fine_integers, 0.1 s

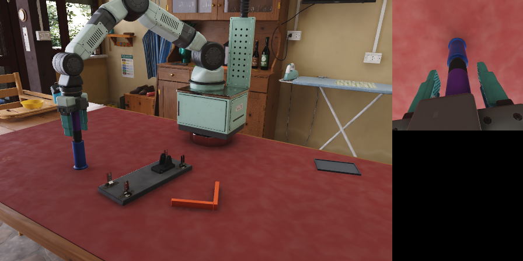R 519 -261 905, 0 1 -100, 99 17 0, 60. Camera 1125 572 1240, -82 -47 -33, -51 86 2
51867,-26054,90507,-20235,-23987,-89,5979

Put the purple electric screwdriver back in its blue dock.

51852,-26048,93483,-20225,-23977,-63,5979
